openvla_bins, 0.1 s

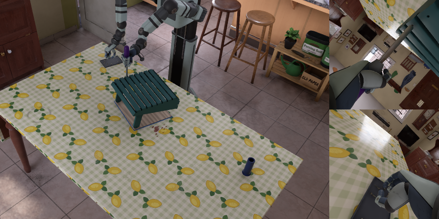R -393 -371 2394, 3 81 58, -91 26 -31, 3, tips 15 28 90, 15 51 92, 6 36 62, -8 34 55. L -216 -260 1925, 14 75 -64, 99 -10 10, 0, tips 29 -52 87, 16 -30 59, 5 -29 58, -8 -26 55. Base. Camera 1449, 7 -72 -69

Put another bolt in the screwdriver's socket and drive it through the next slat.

128 129 129 135 121 129 7 128 128 128 128 128 128 128 128 128 128 128 128 128 129 128 128 128 128 0 128 128 128 128 128 128 128 128 128 128 128 128 128 128 128
